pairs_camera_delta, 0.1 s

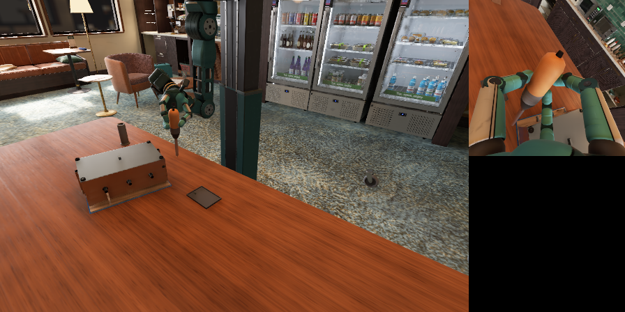R -217 -112 851, 2 80 -60, -99 -5 -10, 30, tips 0 -33 152, 15 9 149, -16 9 149. Base. Camera 616, 1 -87 -50

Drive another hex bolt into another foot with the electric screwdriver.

position x=-28 y=-32 z=+8 rotation rx=-7.0 ry=+5.2 rz=+0.9 grip=-15 thumb thumb_x=+0 thumb_y=+24 thumb_z=-9 index index_x=-2 index_y=-6 index_z=-2 middle middle_x=+5 middle_y=-11 middle_z=-5 | base forward=+0 left=+0 turn_left=+0.0
